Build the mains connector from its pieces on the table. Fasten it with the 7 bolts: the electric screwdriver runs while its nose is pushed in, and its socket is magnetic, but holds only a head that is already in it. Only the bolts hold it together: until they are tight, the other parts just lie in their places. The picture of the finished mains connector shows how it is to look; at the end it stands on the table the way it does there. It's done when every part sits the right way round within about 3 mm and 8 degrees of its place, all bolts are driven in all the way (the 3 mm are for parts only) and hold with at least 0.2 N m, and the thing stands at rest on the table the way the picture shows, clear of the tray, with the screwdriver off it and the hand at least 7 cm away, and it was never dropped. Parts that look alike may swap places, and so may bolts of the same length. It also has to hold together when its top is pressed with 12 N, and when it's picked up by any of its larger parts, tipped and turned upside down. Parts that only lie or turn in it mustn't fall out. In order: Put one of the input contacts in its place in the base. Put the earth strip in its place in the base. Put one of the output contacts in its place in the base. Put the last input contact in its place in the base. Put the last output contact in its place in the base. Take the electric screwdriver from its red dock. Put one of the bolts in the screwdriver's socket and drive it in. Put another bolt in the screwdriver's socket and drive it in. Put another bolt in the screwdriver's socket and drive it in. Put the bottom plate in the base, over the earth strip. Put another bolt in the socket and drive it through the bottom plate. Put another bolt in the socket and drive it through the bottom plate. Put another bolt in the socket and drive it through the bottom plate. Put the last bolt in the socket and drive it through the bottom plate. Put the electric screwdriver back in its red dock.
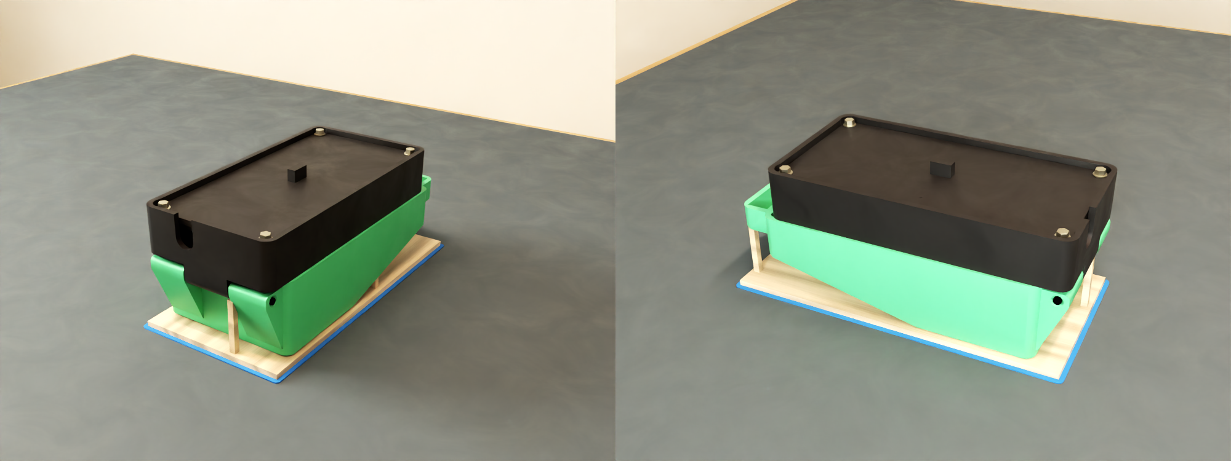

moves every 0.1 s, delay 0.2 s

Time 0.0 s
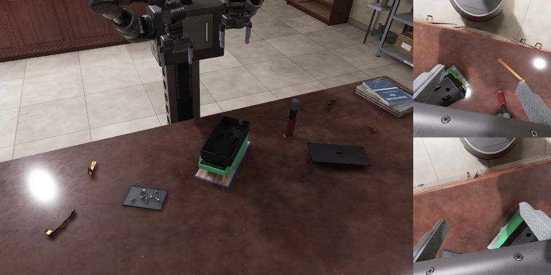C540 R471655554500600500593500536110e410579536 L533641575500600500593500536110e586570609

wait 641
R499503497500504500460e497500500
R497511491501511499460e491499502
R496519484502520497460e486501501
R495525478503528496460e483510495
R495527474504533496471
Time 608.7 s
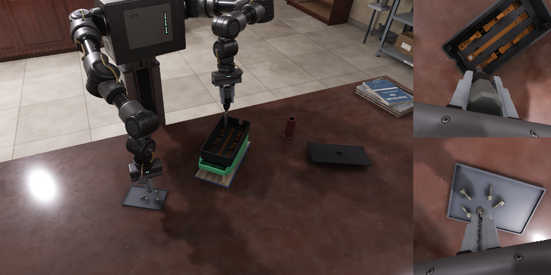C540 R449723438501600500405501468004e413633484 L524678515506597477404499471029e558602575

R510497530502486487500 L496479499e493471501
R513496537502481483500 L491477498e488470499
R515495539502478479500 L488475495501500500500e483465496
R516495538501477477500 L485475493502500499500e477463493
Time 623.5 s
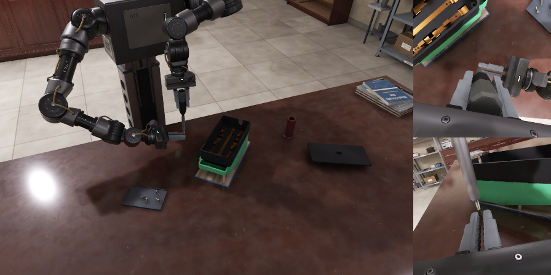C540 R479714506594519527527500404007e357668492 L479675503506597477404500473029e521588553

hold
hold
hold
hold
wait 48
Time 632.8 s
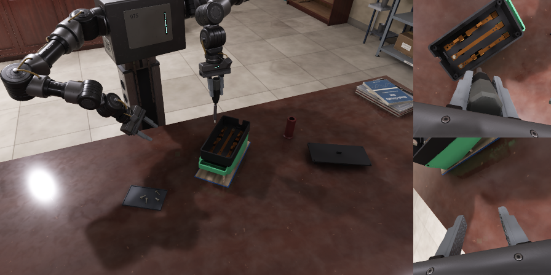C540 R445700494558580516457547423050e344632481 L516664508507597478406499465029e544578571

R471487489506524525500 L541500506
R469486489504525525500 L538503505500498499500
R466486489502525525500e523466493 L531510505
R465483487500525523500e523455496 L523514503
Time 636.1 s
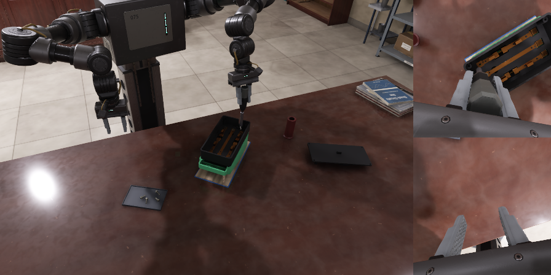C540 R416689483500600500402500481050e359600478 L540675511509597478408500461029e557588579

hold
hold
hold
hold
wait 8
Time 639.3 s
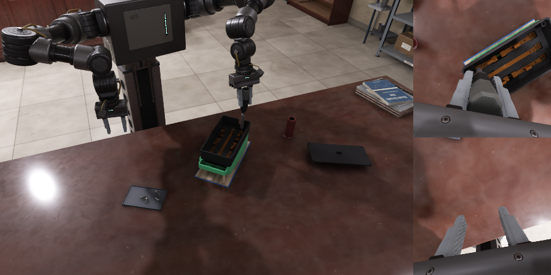C540 R416689483500600500402500481050e359600478 L541676508509597478408500461029e556589578

L499501500
L499501500
L500501501
L500501501
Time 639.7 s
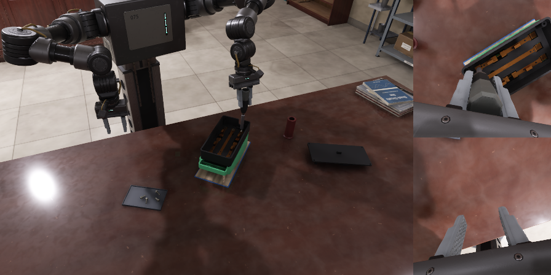C540 R416689483500600500402500481050e359600478 L541676508509597478408500461029e556590577

L500502501
L500502500
L500502500
L499502500
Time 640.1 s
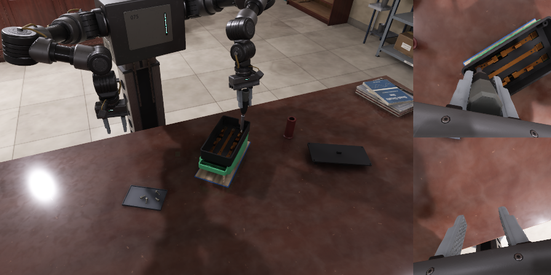C540 R416689483500600500402500481050e359600478 L541678508509597478408499461029e556590577

L499502500
L499501501
L500501500
L500502500
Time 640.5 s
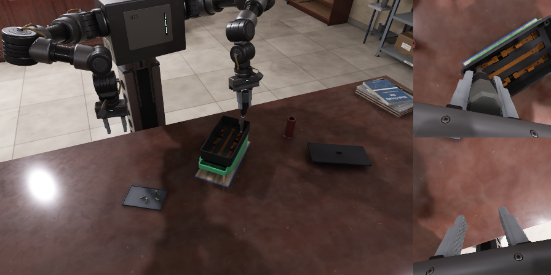C540 R416689483500600500402500481050e359600478 L541679508509597478408500461029e556591577

L500503500
L499503500
L500499500
hold
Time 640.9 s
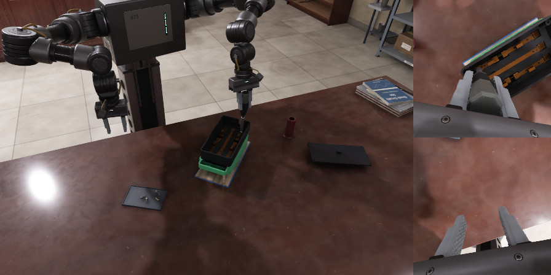C540 R416689483500600500402500481050e359600478 L541680508509597478408500461029e556592577

hold
hold
hold
hold
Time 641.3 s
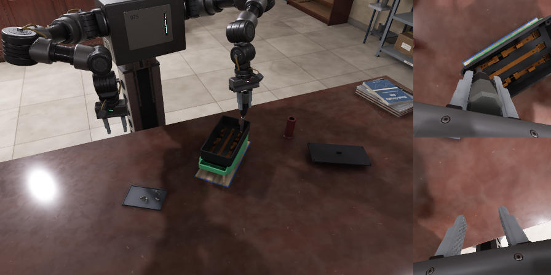C540 R416689483500600500402500481050e359600478 L541679508509597478408500461029e556592577

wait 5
L500502500
L500506500
L500509500
L500509500
hold
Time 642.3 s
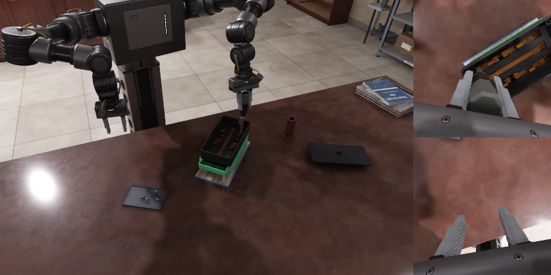C540 R416689483500600500402500481050e359600478 L541680508509597478408500461029e556592577

hold
hold
hold
hold
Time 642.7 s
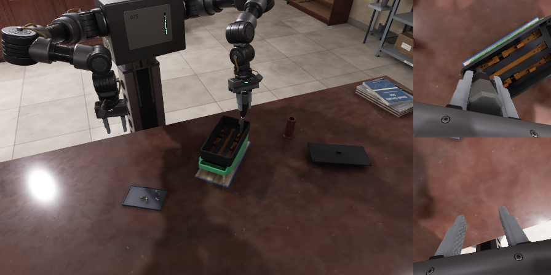C540 R416689483500600500402500481050e359600478 L541681508509597478408500461029e556592576

hold
hold
hold
hold
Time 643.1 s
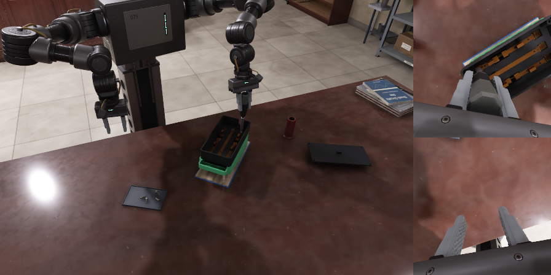C540 R416689483500600500402500481050e359600478 L541681508509597478408500461029e556593576

hold
hold
L500506500
hold
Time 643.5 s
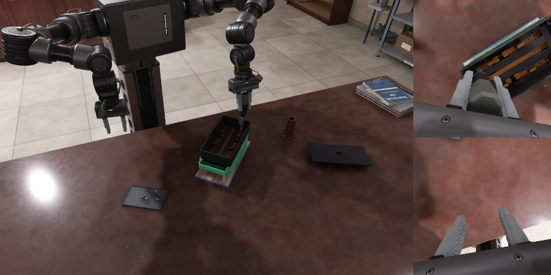C540 R416689483500600500402500481050e359600478 L541681508509597478408500461029e556593576

hold
hold
hold
L500506500
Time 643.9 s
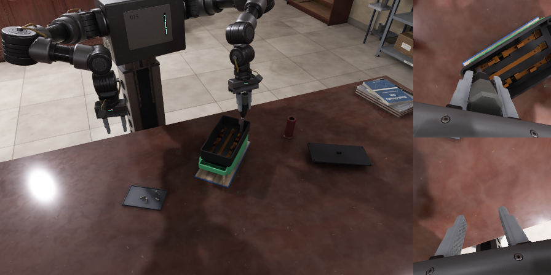C540 R416689483500600500402500481050e359600478 L541681508509597478408500461029e556593576

hold
hold
hold
hold
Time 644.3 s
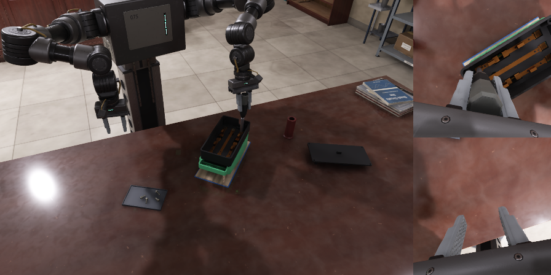C540 R416689483500600500402500481050e359600478 L541681508509597478408500461029e556593576

L500506500
hold
hold
hold
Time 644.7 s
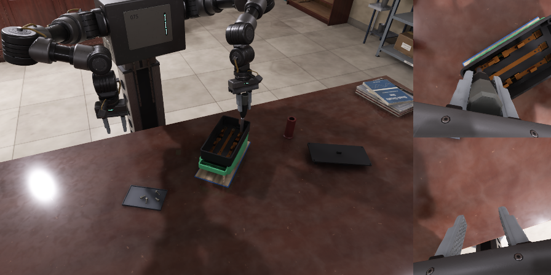C540 R416689483500600500402500481050e359600478 L541682508509597478408500461029e556593576

hold
hold
L500506500
hold
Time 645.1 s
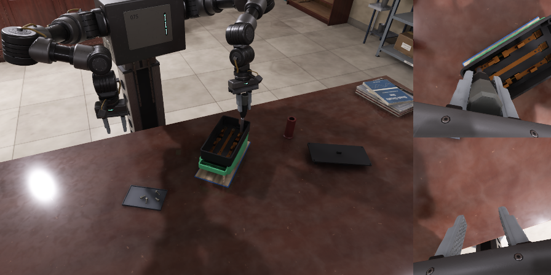C540 R416689483500600500402500481050e359600478 L541682508509597478408500461029e556593576

hold
hold
hold
hold
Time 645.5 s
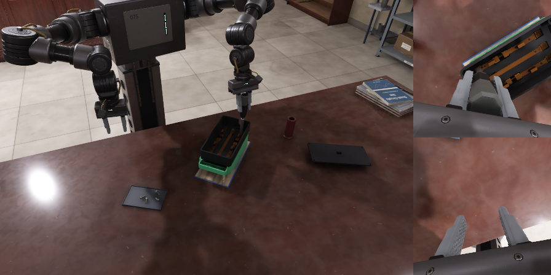C540 R416689483500600500402500481050e359600478 L541682508509597478408500461029e556593576

hold
L501505499500500501500
hold
hold
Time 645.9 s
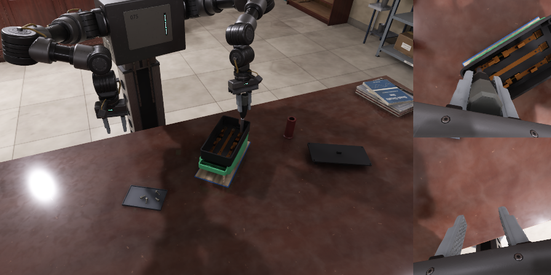C540 R416689483500600500402500481050e359600478 L541682508509597478408500461029e556593576

L500505500e515557502
hold
hold
hold
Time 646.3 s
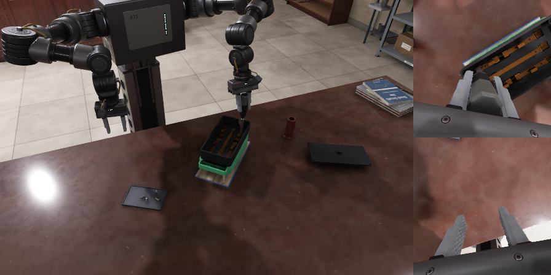C540 R415689483500600500402500481050e359601478 L540682508511597478408502461029e558604575

L500504500
L500500500
L500496500e499492500
L500491500
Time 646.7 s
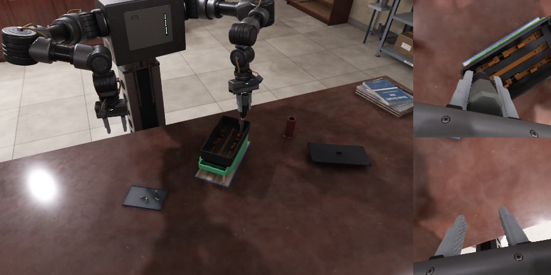C540 R416689483500600500402500481050e359600478 L541682508509597477408500461029e560607577

L500488500e498484501
L500488500
hold
hold
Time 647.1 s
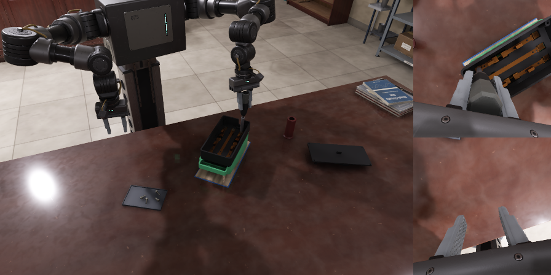C540 R416689483500600500402500481050e359600478 L541678508509597478408499461029e560602577

hold
hold
hold
hold
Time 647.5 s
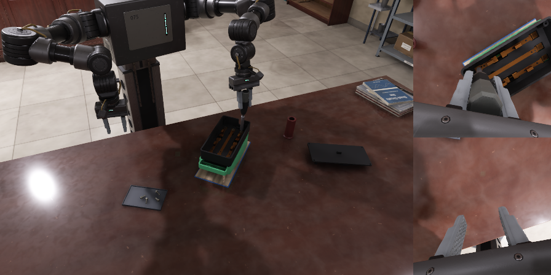C540 R416689483500600500402500481050e359600478 L541678508509597478408499461029e560602577

hold
hold
hold
hold
hold
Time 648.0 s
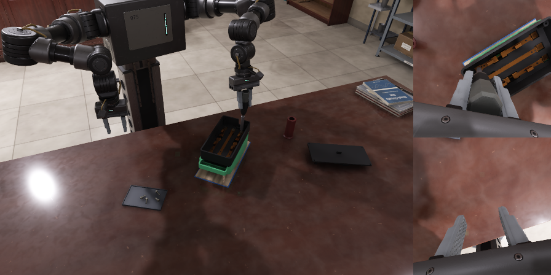C540 R416689483500600500402500481050e359600478 L541678508509597478408499461029e560602577

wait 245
L499498501
L499491501e498490500
L499480501e496478502
L499466500e492463504
L499458501e488453506
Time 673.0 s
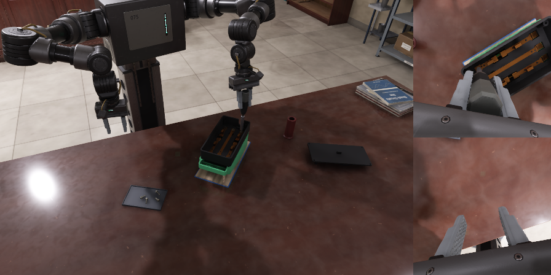C540 R416689483500600500402500481050e359600478 L541676508509597478408499461029e559598578

L500455501e485450508
L500459501e486458508
L501467501
L501475501
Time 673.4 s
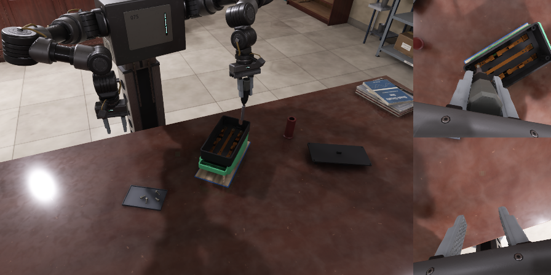C540 R416690483500600500402500481050e359600478 L541661508509597478408499461029e554580581

L500486501
L500493500
hold
hold
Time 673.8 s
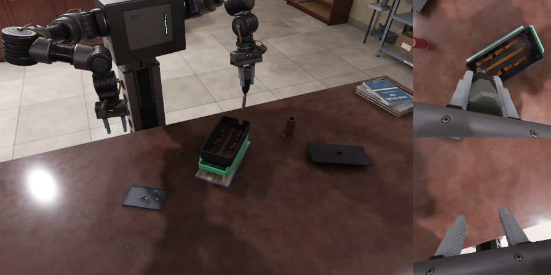C540 R416689483500600500402500481050e359600478 L541652508509597478408499461029e553576582

hold
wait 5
R501500500 L501499502 B499500504
R505500500500499500500 L504499505500499500500 B498500511
R511499501500498500500 L508499510500498500500 B498500520
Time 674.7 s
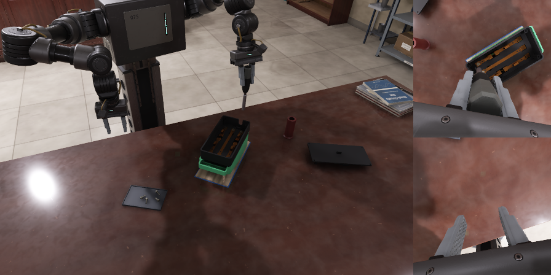C540 R416689483500600500402500481050e359600478 L541652508509597478408499461029e553576582

R516499501500497500500 L513499515500497500500 B497500528
R519499501500496500500 L515499518500496500500 B495500536
R519499502500496500500 L514499519500496500500 B494500543
R517499503500496500500 L511498518500496500500 B494500549
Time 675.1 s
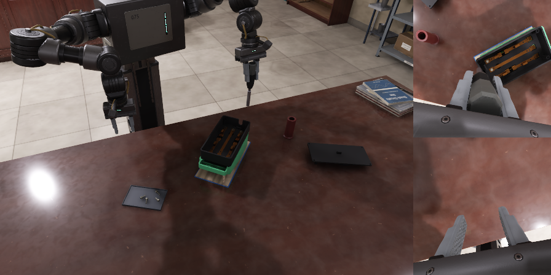C540 R428690484500600501404501472050e374600474 L550652521511597479412500453029e557576598

R516500503500496500500 L510498518500496500500 B493500556
R516500503499496500500 L509499517500497500500 B491500562
R515499504499497500500 L509499518500497500500 B490499568
R514499506500497500500 L507498518500497500500 B490499573
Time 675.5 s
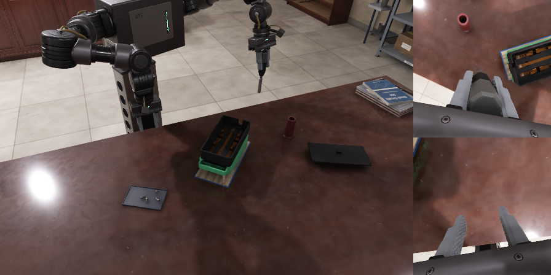C540 R453690490500600501412500453050e402600472 L565652550515597481423500436029e560577628

R512499506500498500500 L505498517500497500500 B490499577
R510499505500498499500 L503499513500498500500 B490499580
R507500504500498499500 L501499510500498500500e500497509 B489499584
R506500504500498500500 L500498509500498500500 B488499586
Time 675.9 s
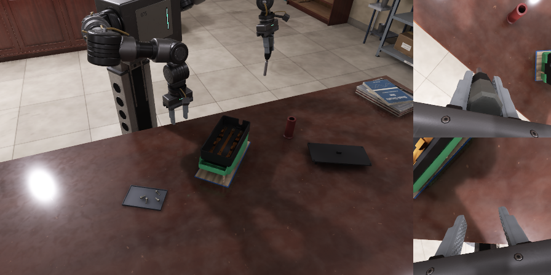C540 R482689505500600500426500433050e437600477 L576652592519597485441499419029e552577667

R504499505 L499498509 B488499587
R502499504500499500500 L499498507500499500500 B488499587
R501499502 L499499504 B489499587
R501500500 B488499588
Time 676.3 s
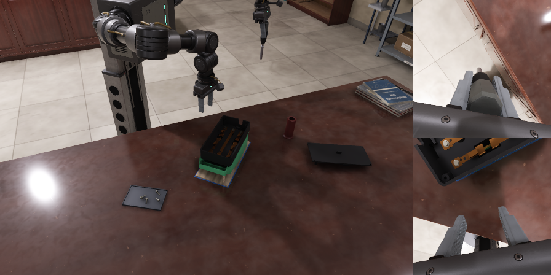C540 R507689529499600501446500416050e471600490 L574652638522597491465499406029e532576704

B489499586
R498500499 L499498498 B489499583
R497500497 L500498496 B489499581
R497500495500501499500 L501498494500501500500 B489499578
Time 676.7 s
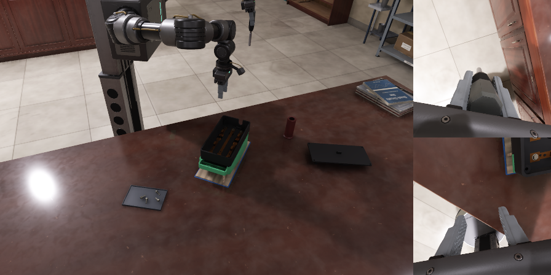C540 R524689557499600501470500405050e498600510 L561652679523597497490499401029e505576732

R496499493500502499500 L502498492 B490499573
R496499491500502500500 L504498490500502500500 B491499568
R497500489500502500500 L506499488500502500500 B492499564
R497500488500502500500 L507499487500503500500 B493499558
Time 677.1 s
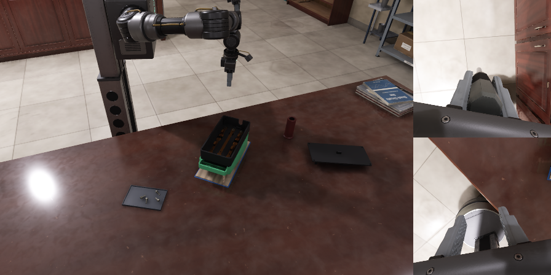C540 R531689582500600500490500401050e515600529 L543652710523597502511499401029e478576748

R496500487500503500500 L508499486501503500500 B493499551
R496500485500503500500 L510499485500503500500 B494499543
R496500483500503500500 L511499483500503499500 B495499536
R496500482500504500500 L512499482500503499500 B496499529
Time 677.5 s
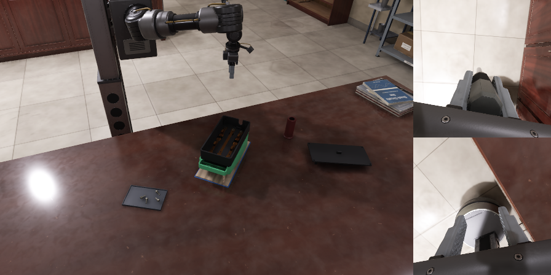C540 R533689598500600500502500400050e525600542 L528652726523597505523500403029e459576754

R496501483500504500500e494498484 L513499483500504500500 B497500521
R497500482500504500500 L513499483500504500500 B499500514
R497500482500504500500 L513499483500504500500
R497500483500504500500 L513498483501503500500 B505500502
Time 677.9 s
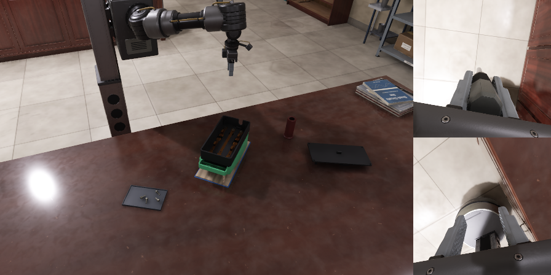C540 R532690601500600500505500400050e527600544 L524652729523597505526499403029e455577752

R496501485 L510499486500503500500 B514500500
R499500491500501501500 L508500490 B526500500
R502501497500501501500 B536500502
L504502502 B546500502
